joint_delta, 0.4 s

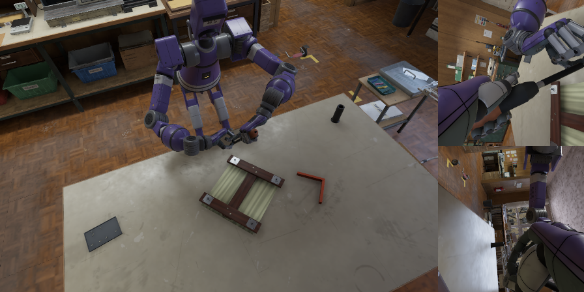R joints 75 33 -38 83 118 -73 -119, 544 -32 175, 40 71 -58, -67 66 34, 0, tips 18 40 106, 20 52 108, 7 45 64, -10 42 57. L joints 108 26 -63 79 87 -51 -61, 666 -16 280, 62 -18 -76, 10 98 -16, 0, tips 65 -96 79, 21 -32 75, 5 -27 68, -11 -27 65. Torso joints 383. Base. Camera 1227 -318 1119, -59 18 -79, 35 93 -5

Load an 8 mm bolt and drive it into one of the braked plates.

R504499501501500499504501t500503499i500497498m500500500r500500499 L501500500499501498501500t500500501i500500495m500498493r500496494 B500500500
